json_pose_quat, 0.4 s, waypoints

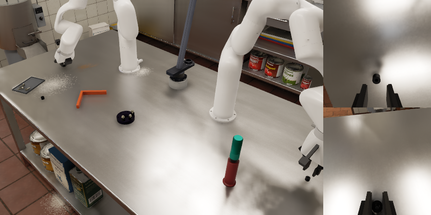R 318 -623 36, -12 -64 -76, -98 18 1, 15. L 179 778 68, 0 0 -100, -18 -98 0, 29. Camera 1080 886 861, -59 -55 -59, -68 73 0
{"right": {"position": [0.318, -0.623, 0.036], "rotation": [0.267, 0.602, -0.720, 0.218], "gripper": 0.015}, "left": {"position": [0.179, 0.778, 0.068], "rotation": [0.000, -0.996, 0.089, -0.002], "gripper": 0.029}}

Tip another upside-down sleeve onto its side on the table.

{"right": {"position": [0.316, -0.630, 0.038], "rotation": [0.154, 0.631, -0.750, 0.127], "gripper": 0.008}, "left": {"position": [0.178, 0.777, 0.068], "rotation": [0.000, -0.996, 0.088, -0.002]}}
